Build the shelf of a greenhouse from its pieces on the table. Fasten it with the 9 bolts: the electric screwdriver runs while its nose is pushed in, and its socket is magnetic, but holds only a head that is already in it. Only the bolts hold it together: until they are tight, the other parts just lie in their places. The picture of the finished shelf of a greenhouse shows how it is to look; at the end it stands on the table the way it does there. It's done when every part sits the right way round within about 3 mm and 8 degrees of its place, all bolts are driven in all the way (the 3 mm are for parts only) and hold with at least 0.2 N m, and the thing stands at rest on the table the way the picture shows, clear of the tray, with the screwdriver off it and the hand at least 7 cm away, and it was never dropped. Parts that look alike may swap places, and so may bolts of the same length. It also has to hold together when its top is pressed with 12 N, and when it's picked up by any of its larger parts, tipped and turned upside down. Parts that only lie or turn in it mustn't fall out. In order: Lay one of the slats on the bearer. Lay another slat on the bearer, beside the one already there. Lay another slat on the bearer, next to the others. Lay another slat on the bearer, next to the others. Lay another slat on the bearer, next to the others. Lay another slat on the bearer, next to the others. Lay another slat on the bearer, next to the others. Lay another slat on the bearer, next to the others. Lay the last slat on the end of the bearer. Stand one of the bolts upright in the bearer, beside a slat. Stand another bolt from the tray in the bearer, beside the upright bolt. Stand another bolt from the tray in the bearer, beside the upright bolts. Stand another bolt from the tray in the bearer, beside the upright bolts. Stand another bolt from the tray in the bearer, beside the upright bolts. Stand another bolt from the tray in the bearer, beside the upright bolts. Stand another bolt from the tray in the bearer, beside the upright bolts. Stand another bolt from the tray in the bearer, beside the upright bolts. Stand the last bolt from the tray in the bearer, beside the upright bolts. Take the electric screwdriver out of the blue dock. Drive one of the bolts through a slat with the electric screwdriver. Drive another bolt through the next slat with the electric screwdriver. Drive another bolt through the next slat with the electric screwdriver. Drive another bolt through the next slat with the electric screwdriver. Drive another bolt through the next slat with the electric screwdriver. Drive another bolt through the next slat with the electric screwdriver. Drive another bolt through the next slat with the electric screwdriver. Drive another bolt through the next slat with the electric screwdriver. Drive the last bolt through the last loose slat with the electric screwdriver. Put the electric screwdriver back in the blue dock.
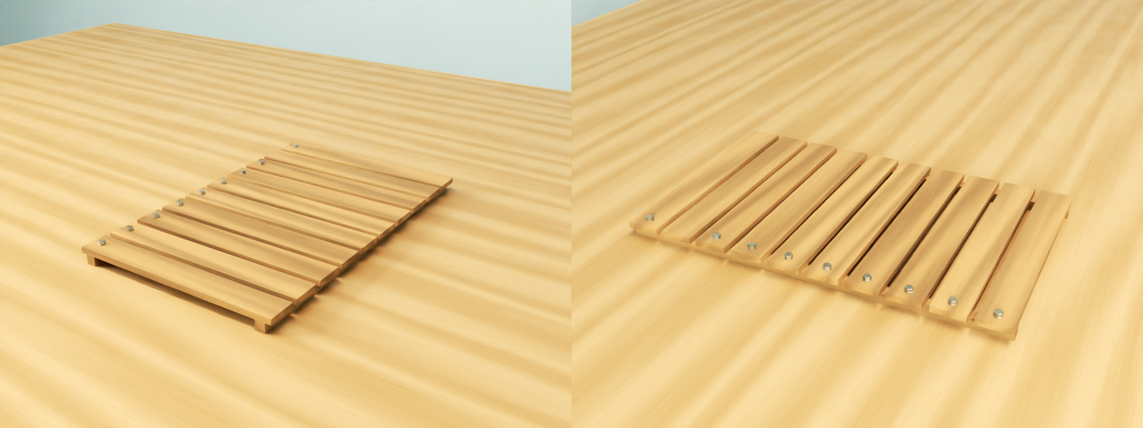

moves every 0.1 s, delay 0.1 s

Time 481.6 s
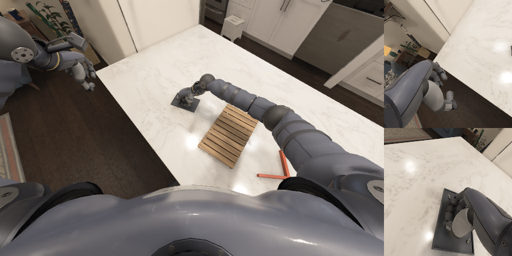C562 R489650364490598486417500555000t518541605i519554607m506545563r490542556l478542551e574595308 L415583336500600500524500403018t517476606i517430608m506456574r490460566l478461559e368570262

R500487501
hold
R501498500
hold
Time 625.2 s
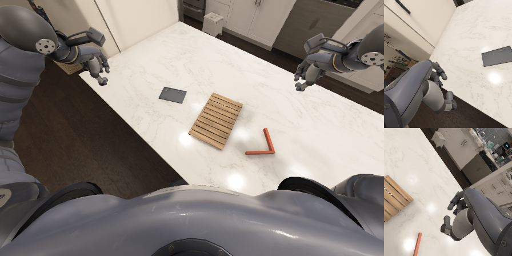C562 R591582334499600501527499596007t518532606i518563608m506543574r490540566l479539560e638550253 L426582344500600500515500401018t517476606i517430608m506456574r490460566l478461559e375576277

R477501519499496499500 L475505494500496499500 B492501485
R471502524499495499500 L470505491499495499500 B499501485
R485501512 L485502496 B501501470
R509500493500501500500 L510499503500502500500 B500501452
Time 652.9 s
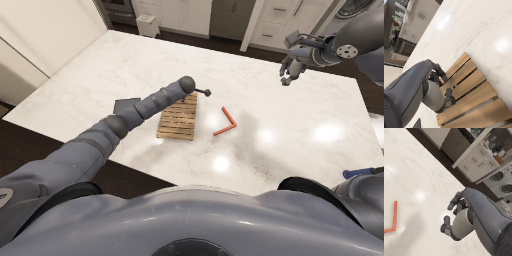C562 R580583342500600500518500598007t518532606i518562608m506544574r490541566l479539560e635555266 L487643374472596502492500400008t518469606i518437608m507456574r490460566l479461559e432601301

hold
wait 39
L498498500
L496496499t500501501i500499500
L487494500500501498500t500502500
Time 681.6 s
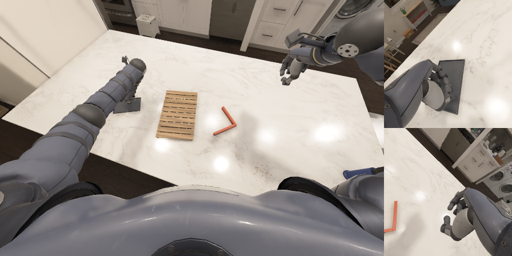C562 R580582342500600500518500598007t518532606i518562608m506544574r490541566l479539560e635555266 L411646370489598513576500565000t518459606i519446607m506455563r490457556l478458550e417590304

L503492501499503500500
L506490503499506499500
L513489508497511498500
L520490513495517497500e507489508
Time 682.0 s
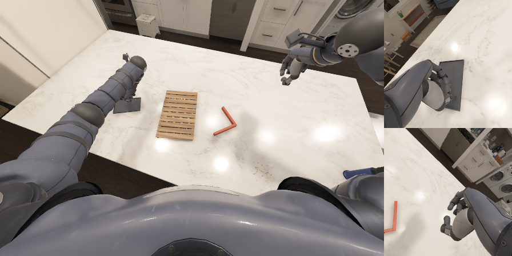C562 R580582342500600500518500598007t518532606i518562608m506544574r490541566l479539560e635555267 L413642371490599513580500560000t518459606i519446607m506455563r490457556l478458550e416589304

L528493518494523497500
L531496520493527497500
L534498520492529497500
L536499521492530498500t502495498
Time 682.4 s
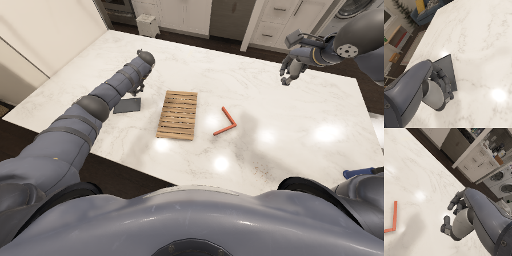C562 R580583342500600500518500598007t518532606i518562608m506544574r490541566l479539560e635555266 L425640378498600505596500529000t518459606i519446607m506455563r490457556l478458550e421585308

L537499521491531499500
L539500521491531500500
L538500520492530501500t501495497
L537500517492529502500
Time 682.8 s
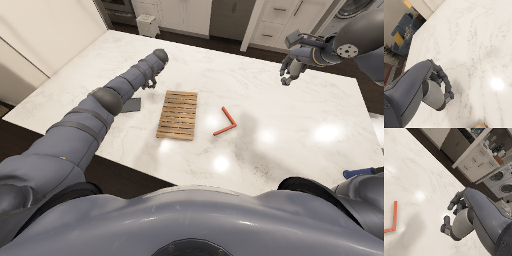C562 R580583342500600500518500598007t518532606i518562608m506544574r490541566l479539560e635555266 L441640387498600492599500485000t519459606i519446607m506455563r490457556l478458550e433581313

L536501512492529503500t500495497
L537502507493530504500
L537502498493531504500e505502499
L537501489493530505500
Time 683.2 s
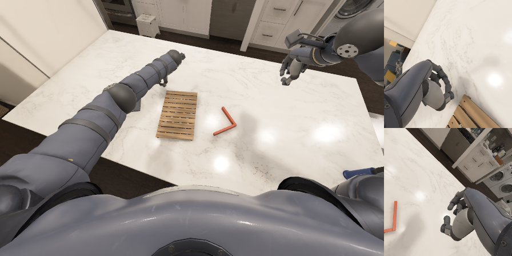C562 R580583342500600500518500598007t518532606i518562608m506544574r490541566l479539560e635555266 L456640391488598483583501444000t519459606i519446607m506455563r490457556l478458550e445579314

L536499484494529506500
L538499481495530506500
L540500480495530507500e493504499
L539501479496530508500
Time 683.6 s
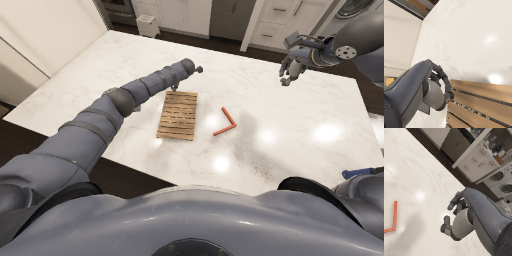C562 R580583342500600500518500598007t518532606i518562608m506544574r490541566l479539560e635555266 L472641384471594483550500414000t519459606i519446607m506455563r490457556l478458550e443582313

L537500480497530508500
L534502480498528508500
L530505482498524507500
L525509486499520505500
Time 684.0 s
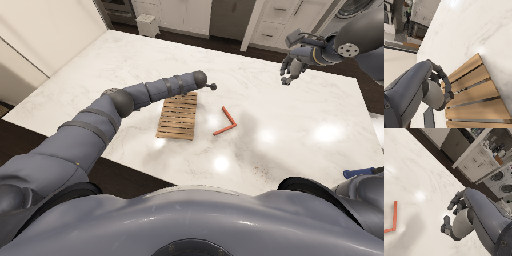C562 R580582342500600500518500598007t518532606i518562608m506544574r490541566l479539560e635555267 L486640376454589496510501401000t519459606i519446607m506455563r490457556l478458550e442582313

R500500500 L518511490500514504500
L510512495500508502500
L504510498
L501507500500501500500
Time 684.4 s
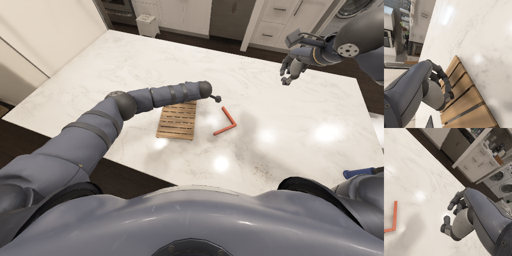C562 R580582342500600500518500598007t518532606i518562608m506544574r490541566l479539560e635555267 L493645373450587504492500400000t519459606i519446607m506455563r490457556l478458550e444584312

hold
L500501500
hold
hold
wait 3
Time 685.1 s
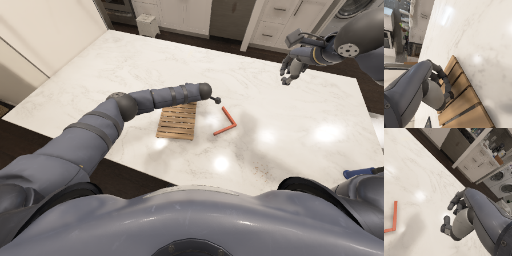C562 R580582342500600500518500598007t518532606i518562608m506544574r490541566l479539560e635555267 L493646373450587504492500400000t519459606i519446607m506455563r490457556l478458550e444585312

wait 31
Lt499495497
hold
hold
hold
hold
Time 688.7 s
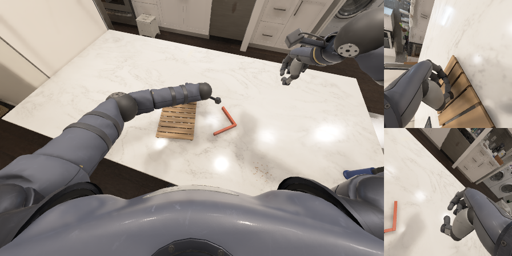C562 R580582342500600500518500598007t518532606i518562608m506544574r490541566l479539560e635555267 L493646373450587504492500400000t519459606i519446607m506455563r490457556l478458550e444585312

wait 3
L500500500
L500501500
L501503500
L501504500e502498500
L500503499
hold
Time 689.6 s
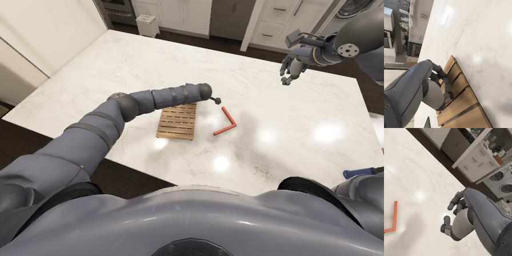C562 R580583342500600500518500598007t518532606i518562608m506544574r490541566l479539560e635555266 L493648373450586504492500400000t519459606i519446607m506455563r490457556l478458550e445585312

L499501499
hold
hold
hold
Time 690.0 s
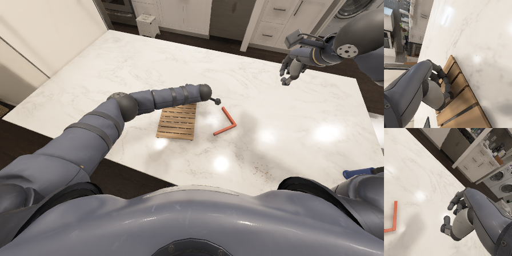C562 R580583342500600500518500598007t518532606i518562608m506544574r490541566l479539560e635555266 L493648373450587504492500400000t519459606i519446607m506455563r490457556l478458550e445585312

hold
hold
hold
hold
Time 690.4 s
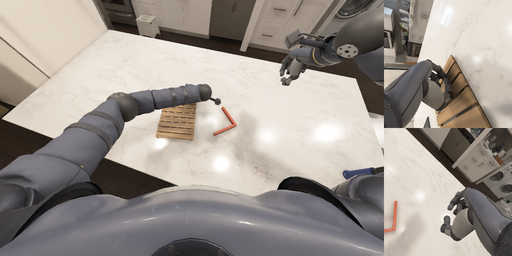C562 R580583342500600500518500598007t518532606i518562608m506544574r490541566l479539560e635555266 L493648373450587504492500400000t519459606i519446607m506455563r490457556l478458550e445585312

Lt500498499i500502499
Lt500501500i500499500
L500500501t500502500i500498500
Lt500503500i500497500
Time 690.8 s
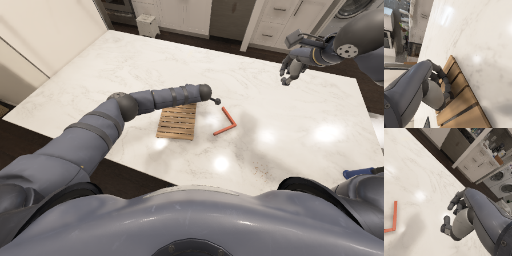C562 R580583342500600500518500598007t518532606i518562608m506544574r490541566l479539560e635555266 L493648373450587504492500400000t519459606i519446607m506455563r490457556l478458550e445585312

Lt500502500
L500500500i500499500
Lt500505500i499494500m500501503r500502502l500501502
Li499493501m500501506r500503504l500501503
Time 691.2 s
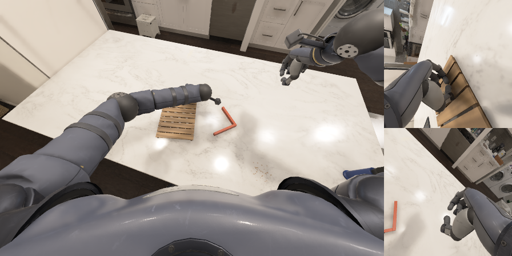C562 R580583342500600500518500598007t518532606i518562608m506544574r490541566l479539560e635555266 L493648373450587504492500400000t518462606i519444607m506455563r490457556l478458550e445585312

Lt499505501i499495501r500502507l501502506
Lm500500506l500501504
L499499500500500498500t499502500i499499500m500500506r500501503
L498496500499500495500i499499500r500500502l500500502
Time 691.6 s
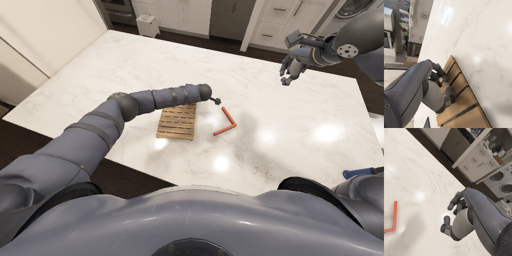C562 R580583342500600500518500598007t518532606i518562608m506544574r490541566l479539560e635555266 L493648373450587504492500400005t518467607i518438608m507456570r490459563l478460556e444585312

L496493501499500492500t500501500r500500503l501501503
L494491501499500488500
L494490501499500487500m500500501
L493491501499500488500l500500501
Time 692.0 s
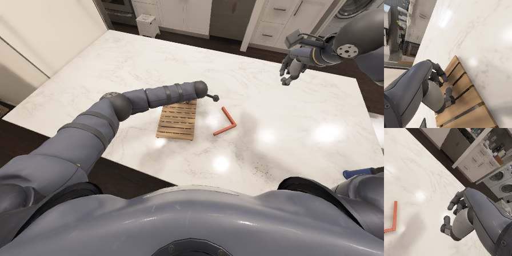C562 R580583342500600500518500598007t518532606i518562608m506544574r490541566l479539560e635555266 L492645373463593503492500400007t518468606i518437608m507456574r490460566l479461559e435585311

L495494500499500491500
hold
hold
hold
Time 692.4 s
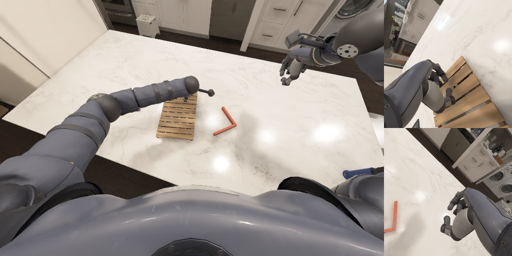C562 R580583342500600500518500598007t518532606i518562608m506544574r490541566l479539560e636555266 L491643374472596502492500400007t518469606i518437608m507456574r490460566l479461560e431585310

hold
hold
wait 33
L500499500t500499500i500502500
L500489500t500498499i500502499
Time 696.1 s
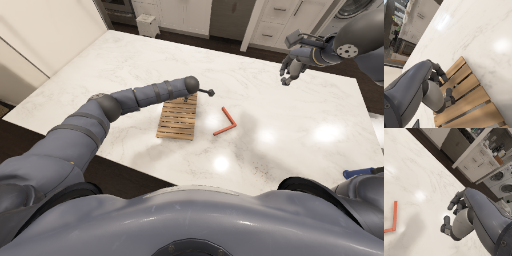C562 R580583342500600500518500598007t518532606i518562608m506544574r490541566l479539560e635555266 L491643374472596502492500400007t518468606i518437608m507456574r490460566l479461560e431585310

L500477499t501495498i501504498m500500497r500500497l500500498
L499470499t501494497i501505497l501500497e494485505
L499472499i501504498m500500497r500500497
L499481499t499503502i499498502m500500503r500500502l500500502
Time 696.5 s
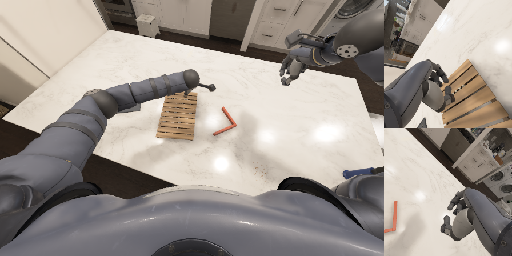C562 R580583342500600500518500598007t518532606i518562608m506544574r490541566l479539560e635555266 L491634373472596502492500400000t518463604i519442605m507456571r490460563l479461557e429582312

L500493499m500500502r500500502l500500502
Lm500500502r500500502
Lm500500501r500500501l500500501
hold
L499500500500499499500
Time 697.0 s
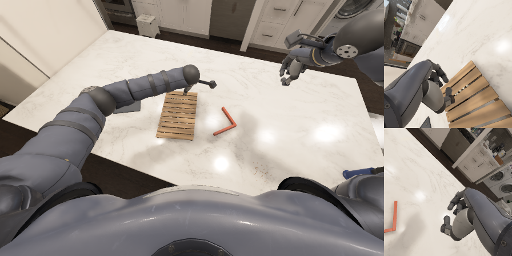C562 R580583342500600500518500598007t518532606i518562608m506544574r490541566l479539560e635555266 L491631373472596502492500400004t517467606i518439608m507457574r490460566l479461559e429580312

L495501501500496498500
L489503502499490497500e496498500
L482505503499484496500
L474506505499477494500e492498499
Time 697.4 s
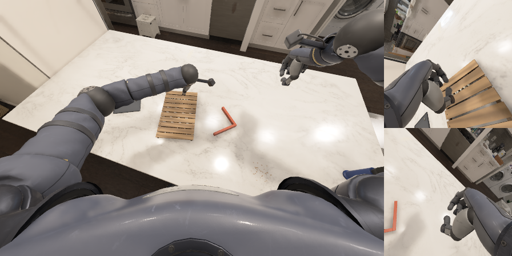C562 R580583342500600500518500598007t518532606i518562608m506544574r490541566l479539560e635555266 L488631374475597499502499400004t517467607i518439608m507457574r490460566l479461560e428580312

L467507505499471492500e490497499
L461507505500466492500e488497498
L457508505502462492500e488498497
L453507504503458492500e487498497
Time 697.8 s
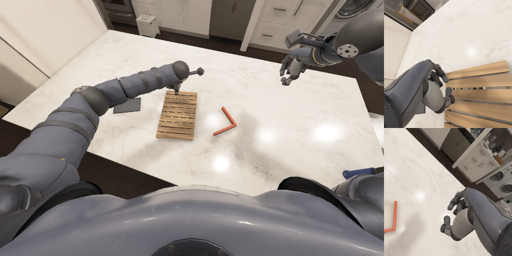C562 R580583342500600500518500598007t518532606i518562608m506544574r490541566l479539560e635555266 L471635376491599491551496414004t517467607i518439608m507457574r490460566l479461560e423579311

L449506502504456493500e486498497
L447505500505454495500e486497496
L447503498507454497500e487497496
L448502496508455499500e487497496
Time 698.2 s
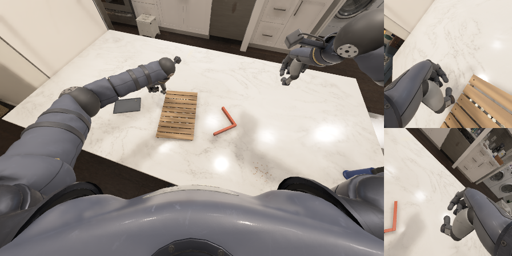C562 R580583342500600500518500598007t518532606i518562608m506544574r490541566l479539560e635555266 L453637376504600496590495456004t517467607i518439608m507457574r490460566l479461560e418578310

L450501494508458501500e487498496
L454499492507461502500e489497496
L460498491507465503500
L465498491506470503500e492498497
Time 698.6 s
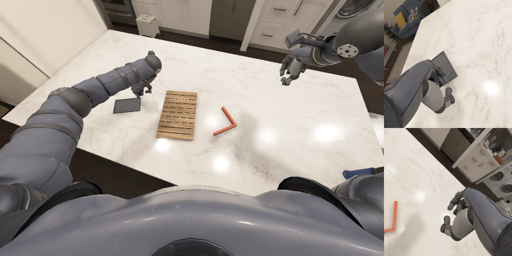C562 R580583342500600500518500598007t518532606i518562608m506544574r490541566l479539560e635555266 L432637373501600509599498515004t517467607i518439608m507457574r490460566l479461560e412577308

L472499491505477503500
L479497494503483503500
L488499496502489502500e498498500
L495499498501495501500
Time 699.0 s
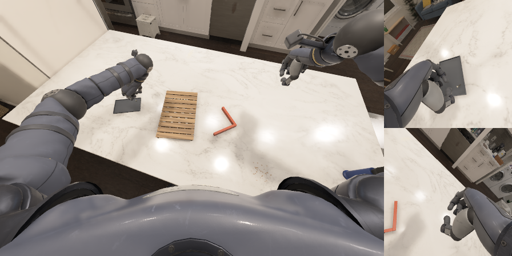C562 R580583342500600500518500598007t518532606i518562608m506544574r490541566l479539560e636555266 L421637371493599515589499545004t517467607i518439608m507457574r490460566l479461560e409577306

hold
hold
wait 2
L500503500
L500508500
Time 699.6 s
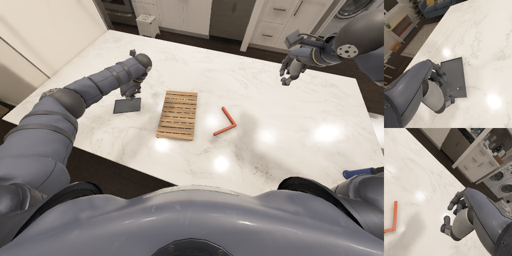C562 R580583342500600500518500598007t518532606i518562608m506544574r490541566l479539560e635555266 L420636370492598515588500547004t517467607i518439608m507457574r490460566l479461560e408576306

L500515500
L501521500
L501521500
L500515500
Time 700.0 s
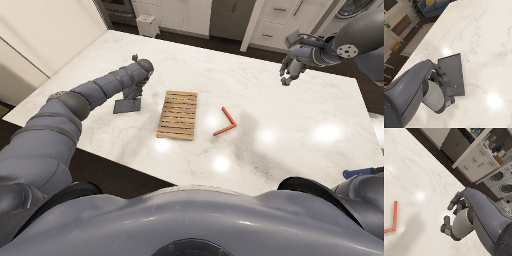C562 R580583342500600500518500598007t518532606i518562608m506544574r490541566l479539560e635555266 L420643370492599515588500547004t517467607i518439608m507457574r490460566l479461560e410579306

L500507500
L500502500
hold
hold
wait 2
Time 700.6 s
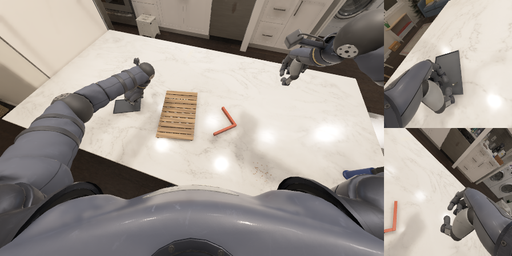C562 R580583342500600500518500598007t518532606i518562608m506544574r490541566l479539560e635555266 L420646370492598515588500547004t517467607i518439608m507457574r490460566l479461560e412581306

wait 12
L499501501500504501500
L496504503500511501500
L494507504500517500500
L492509505500523499500
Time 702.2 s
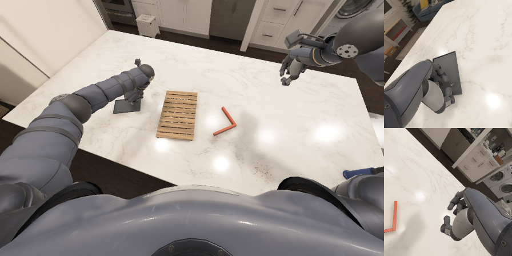C562 R580583342500600500518500598007t518532606i518562608m506544574r490541566l479539560e635555266 L419648371493598516593501537004t517467607i518439608m507457574r490460566l479461560e410581306

L492510504500523500500e482496491
L494509502500517500500
L497505501500514500500
L498503500500518500500
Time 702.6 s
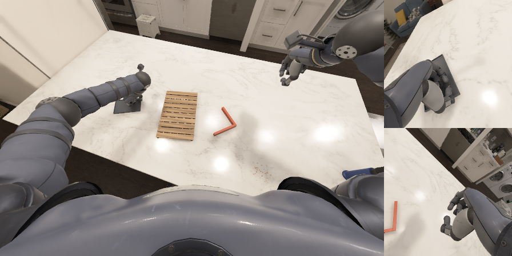C562 R580583342500600500518500598007t518532606i518562608m506544574r490541566l479539560e635555266 L417652373499599517600500506004t517467606i518439608m507457574r490460566l479461560e403580301

L497500499500522500500
L496500498500523500500
L496501499500523500500
L497502500500523500500e480492488
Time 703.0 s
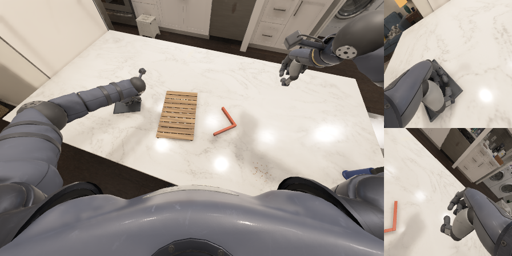C562 R580583342500600500518500598007t518532606i518562608m506544574r490541566l479539560e636555266 L416652373504599516596501473004t517467606i518439608m507457574r490460566l479461560e394578296

L497502500500520500500
L497503500500515499500t500501500
L498503501500510499500
hold
